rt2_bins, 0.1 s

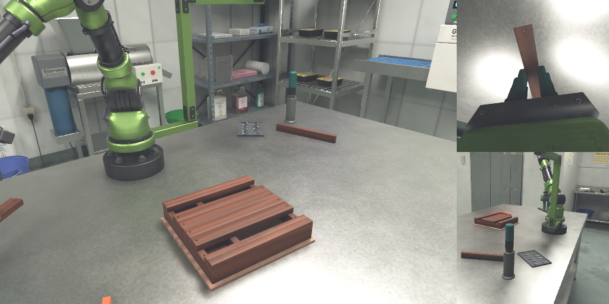R 160 -364 75, 0 0 -100, 73 68 0, 26. Camera 847 -312 432, -72 56 -41, 62 78 -2

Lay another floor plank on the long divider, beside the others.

0 139 142 129 128 130 150 254
